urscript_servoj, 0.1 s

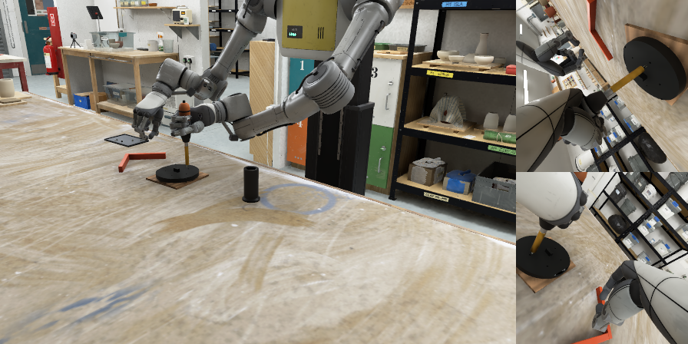R joints 10 33 -27 116 11 -69 22, 587 -271 86, 13 -12 -98, 96 28 9, 1, tips 18 38 122, 19 63 124, 7 47 80, -11 43 71. L joints 54 17 -98 88 -36 -79 23, 630 -66 150, 91 41 -9, -40 91 7, 0, tips 22 -64 115, 22 -41 73, 6 -40 73, -10 -36 67. Torso joints 782. Base. Camera 1307 857 457, -69 -63 -35, -67 74 1
servoj([0.1677, 0.5734, -0.4627, 2.0231, 0.1923, -1.2130, 0.3778]) # right
rq_move(253) # right
set_thumb([0.018, 0.038, 0.122]) # right
set_index([0.019, 0.063, 0.124]) # right
set_middle([0.007, 0.047, 0.080]) # right
set_ring([-0.011, 0.043, 0.071]) # right
servoj([0.9345, 0.2889, -1.7077, 1.5335, -0.6212, -1.3824, 0.4062]) # left
rq_move(255) # left
set_thumb([0.022, -0.064, 0.115]) # left
set_index([0.022, -0.041, 0.073]) # left
set_middle([0.006, -0.040, 0.073]) # left
set_ring([-0.010, -0.036, 0.067]) # left
set_torso([0.782])
set_base([0.000, 0.000, 0.0000])

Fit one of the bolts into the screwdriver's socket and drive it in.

servoj([0.1692, 0.5380, -0.4263, 2.0022, 0.1847, -1.2702, 0.4512]) # right
rq_move(255) # right
set_index([0.019, 0.063, 0.123]) # right
set_middle([0.006, 0.047, 0.079]) # right
servoj([0.9352, 0.2900, -1.7045, 1.5383, -0.6163, -1.3811, 0.4048]) # left
set_thumb([0.024, -0.071, 0.111]) # left
set_index([0.022, -0.049, 0.060]) # left
set_middle([0.007, -0.049, 0.063]) # left
set_ring([-0.011, -0.045, 0.060]) # left
set_base([0.000, 0.000, 0.0001])
